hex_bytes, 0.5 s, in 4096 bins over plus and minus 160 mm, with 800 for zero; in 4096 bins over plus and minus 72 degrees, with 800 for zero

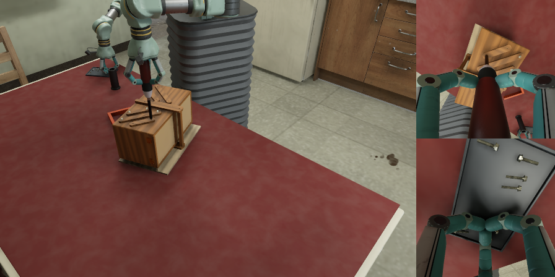R -546 834 1672, -3 99 -10, 33 10 94, 1, tips 0 -9 131, 7 4 130, -7 4 130. L -197 516 964, 0 100 -1, -85 -1 -53, 26, tips 0 23 132, 18 -9 132, -18 -8 132. Base. Camera 835, 0 61 79, 100 1 0

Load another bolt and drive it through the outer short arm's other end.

800800800800800800FFF800800800800800800800800800800800800800800800EC1800800800800800800800800800800800800
